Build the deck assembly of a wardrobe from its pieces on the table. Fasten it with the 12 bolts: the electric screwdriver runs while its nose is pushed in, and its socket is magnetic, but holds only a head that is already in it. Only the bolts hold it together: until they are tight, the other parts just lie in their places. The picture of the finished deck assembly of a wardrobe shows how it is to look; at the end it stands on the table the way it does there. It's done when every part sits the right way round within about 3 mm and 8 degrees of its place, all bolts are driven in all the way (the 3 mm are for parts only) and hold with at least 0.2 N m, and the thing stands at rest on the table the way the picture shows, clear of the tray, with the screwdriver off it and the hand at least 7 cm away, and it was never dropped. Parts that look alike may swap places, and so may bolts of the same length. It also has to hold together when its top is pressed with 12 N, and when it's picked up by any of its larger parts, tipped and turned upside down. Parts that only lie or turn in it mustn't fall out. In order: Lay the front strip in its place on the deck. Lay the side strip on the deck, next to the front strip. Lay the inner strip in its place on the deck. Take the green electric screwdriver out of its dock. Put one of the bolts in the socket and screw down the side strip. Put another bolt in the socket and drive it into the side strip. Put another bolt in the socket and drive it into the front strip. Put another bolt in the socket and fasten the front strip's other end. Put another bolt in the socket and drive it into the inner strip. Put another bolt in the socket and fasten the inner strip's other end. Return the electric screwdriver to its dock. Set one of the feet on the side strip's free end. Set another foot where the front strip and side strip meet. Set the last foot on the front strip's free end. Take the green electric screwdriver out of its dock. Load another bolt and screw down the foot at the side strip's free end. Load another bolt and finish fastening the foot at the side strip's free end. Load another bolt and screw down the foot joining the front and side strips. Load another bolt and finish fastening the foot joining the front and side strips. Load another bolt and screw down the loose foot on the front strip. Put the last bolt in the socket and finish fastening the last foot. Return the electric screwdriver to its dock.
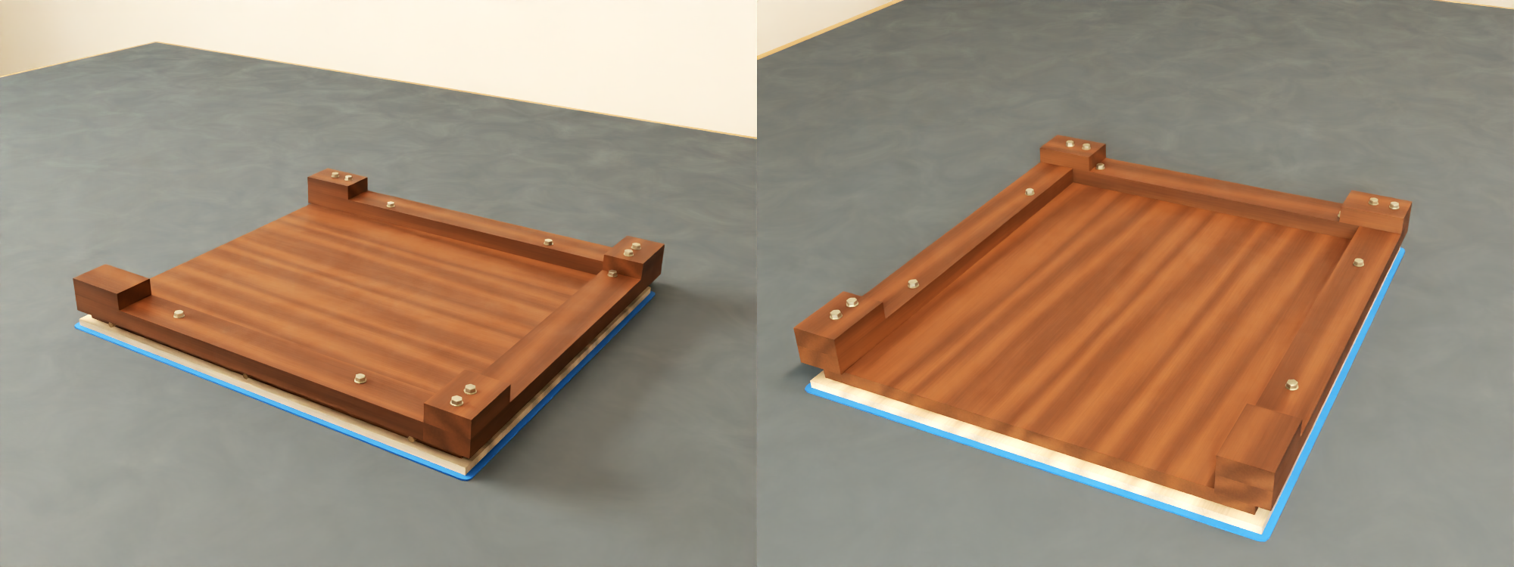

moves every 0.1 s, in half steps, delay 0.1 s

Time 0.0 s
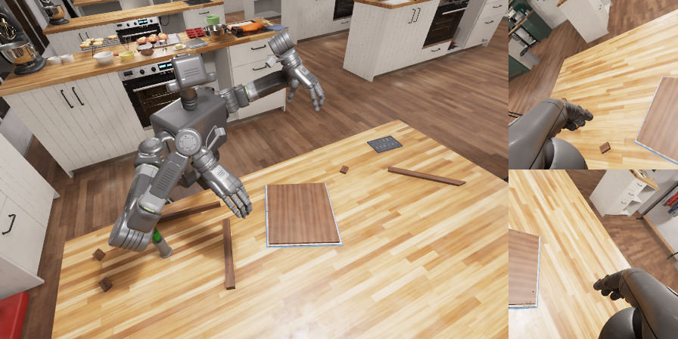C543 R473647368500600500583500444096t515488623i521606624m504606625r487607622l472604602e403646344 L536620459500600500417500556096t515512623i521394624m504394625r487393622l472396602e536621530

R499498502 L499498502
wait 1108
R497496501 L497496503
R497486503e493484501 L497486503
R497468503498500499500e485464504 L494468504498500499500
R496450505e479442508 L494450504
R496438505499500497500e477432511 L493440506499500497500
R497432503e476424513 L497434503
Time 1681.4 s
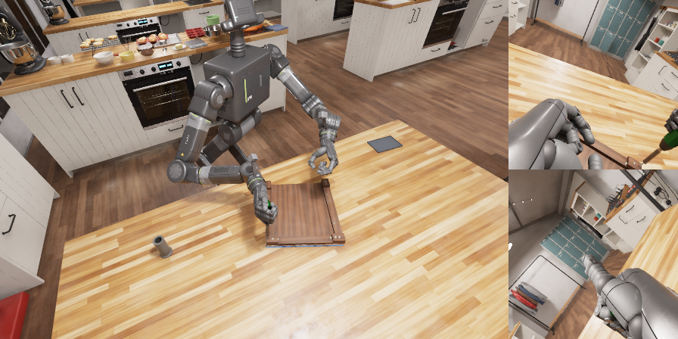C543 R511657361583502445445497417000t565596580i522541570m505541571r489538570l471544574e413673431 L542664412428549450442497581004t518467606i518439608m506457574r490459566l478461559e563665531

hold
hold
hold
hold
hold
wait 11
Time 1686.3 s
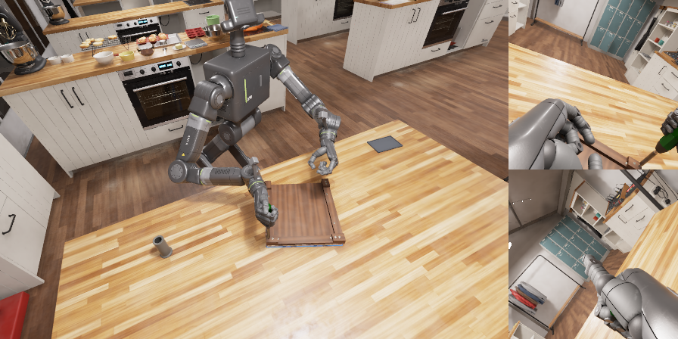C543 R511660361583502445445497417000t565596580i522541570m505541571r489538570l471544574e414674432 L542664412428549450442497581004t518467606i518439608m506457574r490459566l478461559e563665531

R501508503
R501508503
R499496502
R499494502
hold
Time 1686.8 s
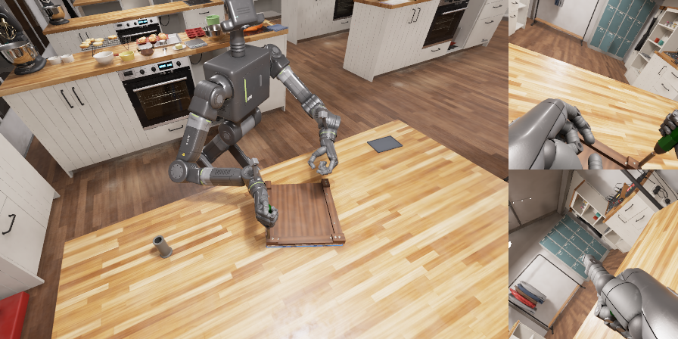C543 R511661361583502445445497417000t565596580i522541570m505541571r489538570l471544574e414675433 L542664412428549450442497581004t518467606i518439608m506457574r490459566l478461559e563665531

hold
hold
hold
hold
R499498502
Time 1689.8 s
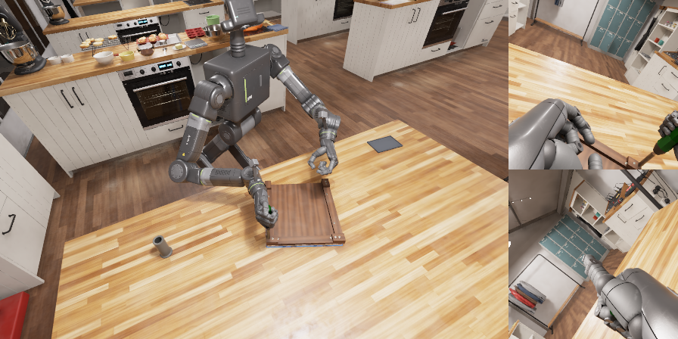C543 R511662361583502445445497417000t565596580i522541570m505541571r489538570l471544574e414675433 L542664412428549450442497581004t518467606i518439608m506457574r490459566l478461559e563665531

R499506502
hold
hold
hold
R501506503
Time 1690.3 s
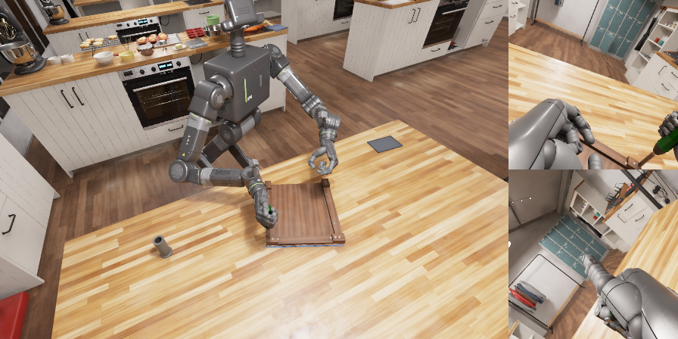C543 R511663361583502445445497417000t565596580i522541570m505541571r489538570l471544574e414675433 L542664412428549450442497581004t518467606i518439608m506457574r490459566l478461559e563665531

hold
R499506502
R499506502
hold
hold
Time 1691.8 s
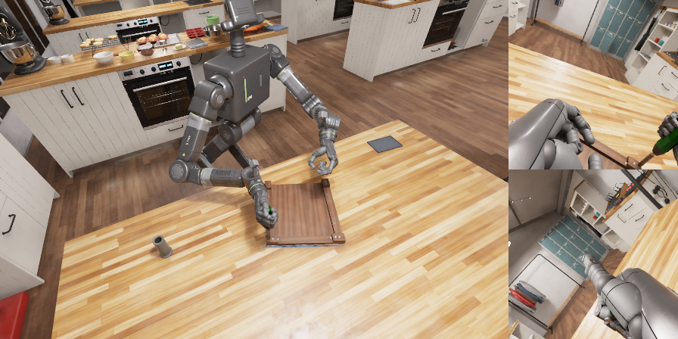C543 R511663361583502445445497417000t565595580i522541570m505541571r489538570l471544574e414675433 L542664412428549450442497581004t518467606i518439608m506457574r490459566l478461559e563665531

hold
hold
hold
R501506503
hold
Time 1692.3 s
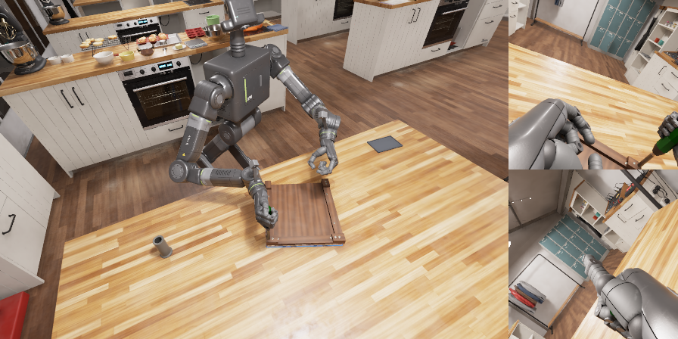C543 R511663361583502445445497417000t565595580i522541570m505541571r489538570l471544574e414675434 L542664412428549450442497581004t518467606i518439608m506457574r490459566l478461559e563665531

hold
R499506502
hold
hold
R499506502
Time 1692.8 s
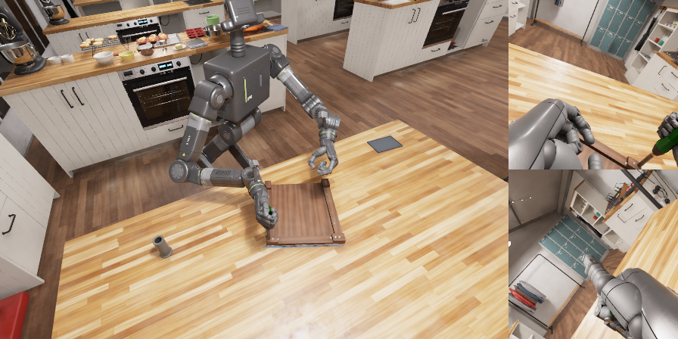C543 R511663361583502445445497417000t565595580i522541570m505541571r489538570l471544574e414675434 L542664412428549450442497581004t518467606i518439608m506457574r490459566l478461559e563665531

hold
hold
R499506502
hold
hold
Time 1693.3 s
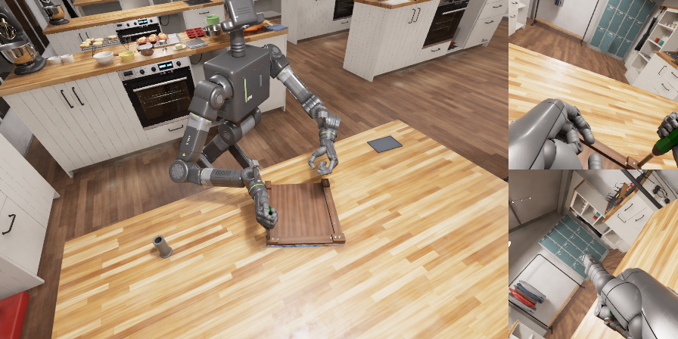C543 R511664361583502445445497417000t565595580i522541570m505541571r489538570l472544574e414675434 L542664412428549450442497581004t518467606i518439608m506457574r490459566l478461559e563665531

Ri500501496m500501496r500501497l500500499
hold
hold
hold
hold
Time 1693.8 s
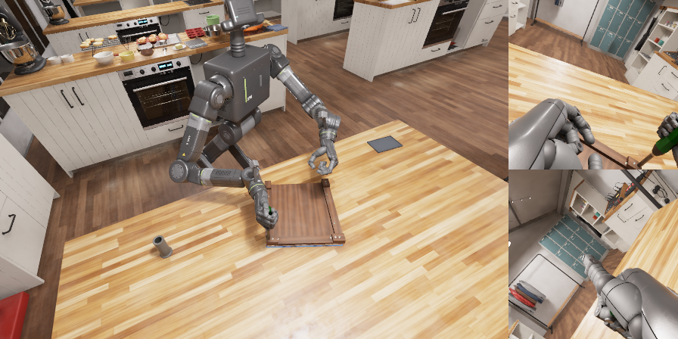C543 R511664361583502445445497417000t565595580i522541570m505540570r489538570l472544574e414675434 L542664412428549450442497581004t518467606i518439608m506457574r490459566l478461559e563665531

hold
R499504502
R499502502
R501494503
R501486503
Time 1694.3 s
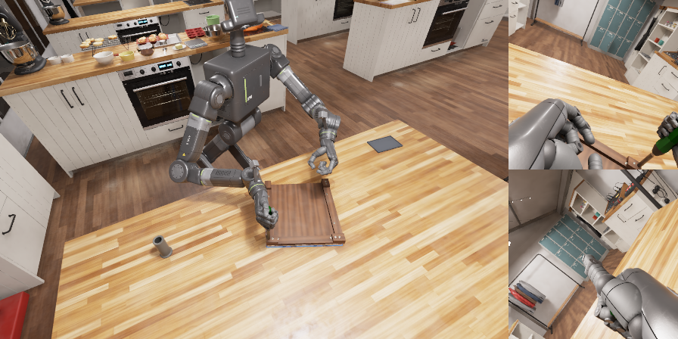C543 R511664361583502445445497417000t565595580i522541570m505540570r489538570l472544574e414675434 L542664412428549450442497581004t518467606i518439608m506457574r490459566l478461559e563665531

R501480503
R501476503
R501476503
hold
hold
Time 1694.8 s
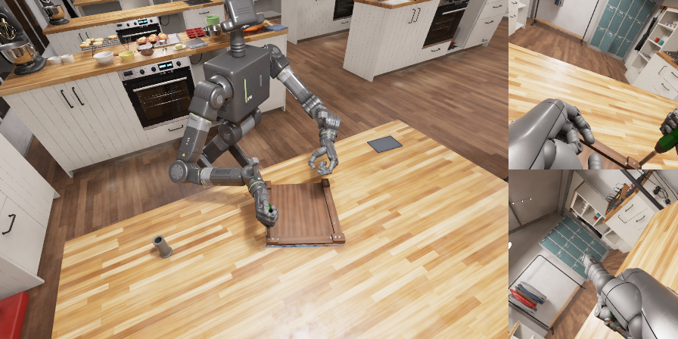C543 R511660361583502445445497417000t565595580i522541570m505540570r489538570l472544574e414675432 L542664412428549450442497581004t518467606i518439608m506457574r490459566l478461559e563665531

hold
hold
Re503506508
hold
hold
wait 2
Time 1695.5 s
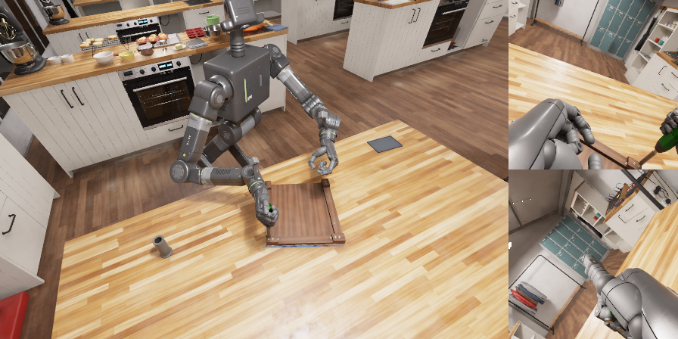C543 R512660361583502445445497417000t565595580i522541570m505540570r489538570l472544574e415675434 L542664412428549450442497581004t518467606i518439608m506457574r490459566l478461559e563665531

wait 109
R500486504
R500472504
R501446503
R502422501
R502406501
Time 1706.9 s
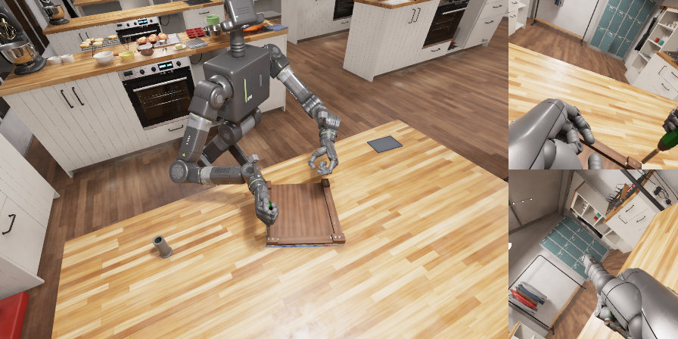C543 R512656361583502445445498417000t565595580i522541570m505540570r489538570l472544574e415674432 L542664412428549450442497581004t518467606i518439608m506457574r490459566l478461559e563665531

R501402503
R500418504
R498436504
R498464504
hold
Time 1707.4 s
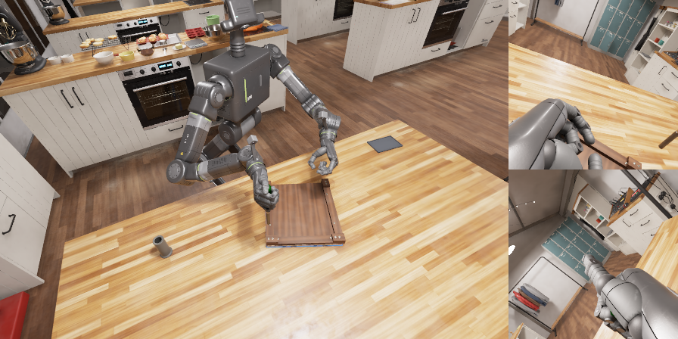C543 R512637361583502445445498417000t565595580i522541570m505540570r489538570l472544574e416667423 L542664412428549450442497581004t518467606i518439608m506457574r490459566l478461559e563665531

R501494503
hold
hold
hold
R498496504
B500499497
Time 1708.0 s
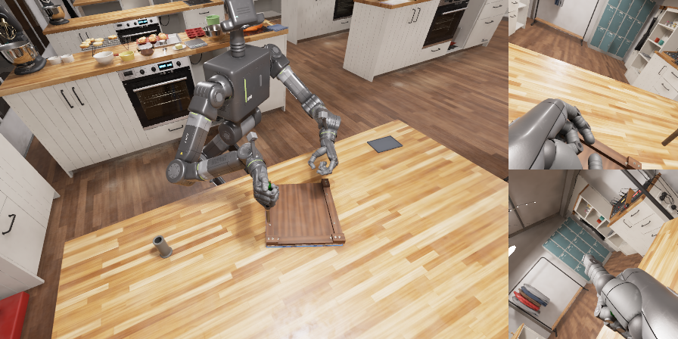C543 R512635361583502445445498417000t565595580i522541570m505540570r489538570l472544574e417666423 L542664412428549450442497581004t518467606i518439608m506457574r490459566l478461559e563665531

B501498489
B501495477
B502492464
B503490453
B503488444
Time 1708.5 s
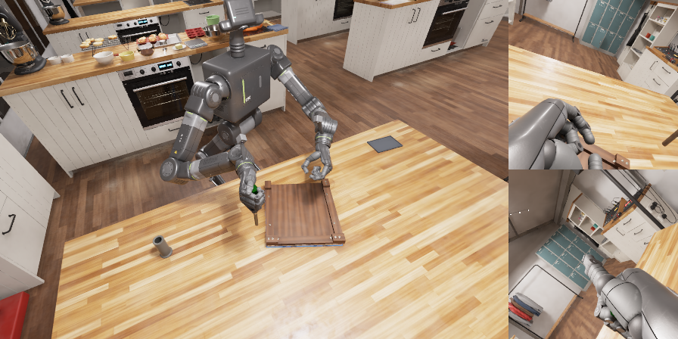C543 R498635356579502438438498421000t565595580i522541570m505540570r489538570l472544574e410666424 L533664405425549456448497585004t518467606i518439608m506457574r490459566l478461559e562665524

B503486436
B503484428
B504483422
B504483420
B504483418
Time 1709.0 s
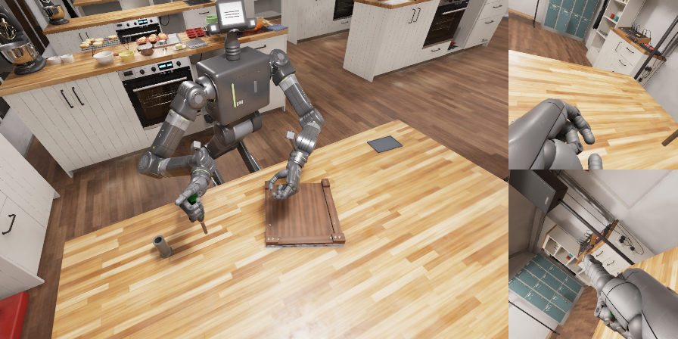C543 R451635348561502421421498439000t565595580i522541570m505540570r489538570l472544574e384666436 L497664387416549476471497596004t518467606i518439608m506457574r490459566l478461559e555665496

B504482418
B504482420
B504483424
B503485428
B503486435
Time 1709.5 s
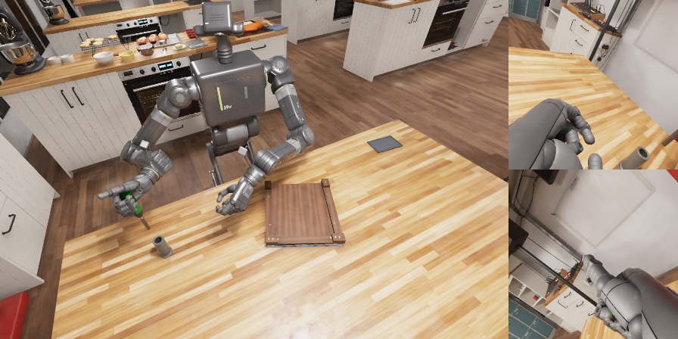C543 R397635354536502407407498464000t565595580i522541570m505540570r489538570l472544574e357666457 L451664378413549501499497600004t518467606i518439608m506457574r490459566l478461559e539665466

B503488445
B503490455
B502493466
B501496477
B500498489
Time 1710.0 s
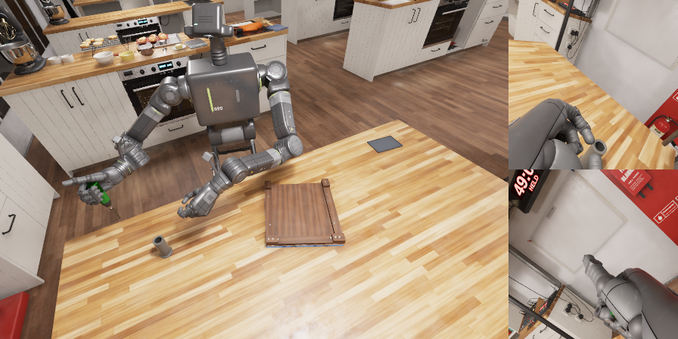C543 R366635365520502402402498480000t565595580i522541570m505540570r489538570l472544574e343666475 L424664379414549516516497599004t518467606i518439608m506457574r490459566l478461559e523665450

hold
hold
hold
hold
hold
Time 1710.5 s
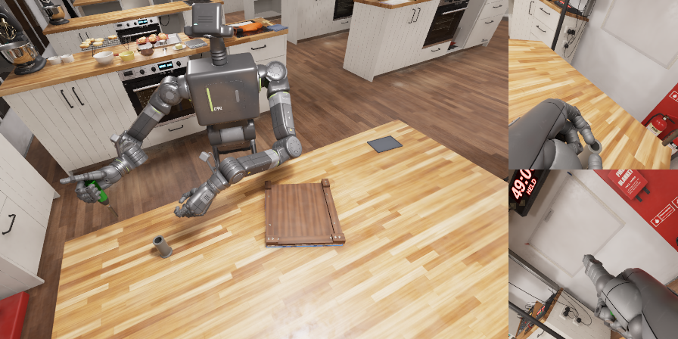C543 R365635366519502402402498481000t565595580i522541570m505540570r489538570l472544574e342666477 L423664380414549516517497598004t518467606i518439608m506457574r490459566l478461559e522665448

hold
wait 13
R509498500 L504502502
R520500494500498500500 L507512503
R539504487500494500500 L515528505498500499500
R563508478502488501500 L525544507497502497500
